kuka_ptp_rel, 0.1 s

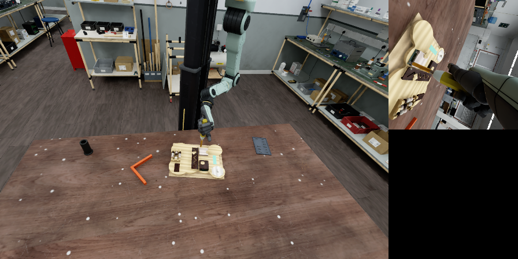R joints 97 -27 129 38 -42 -120, 100 -415 934, -33 -86 -39, 94 -32 -9, 0, tips 80 115 95, 28 41 86, 7 39 69, -16 37 60. Torso joints 686. Base. Camera 347 -1039 1592, -28 68 -68, 89 45 9

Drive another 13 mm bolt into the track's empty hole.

PTP_REL {A1 0.14, A2 -0.04, A3 -0.22, A4 0.34, A5 0.12, A6 -0.41}
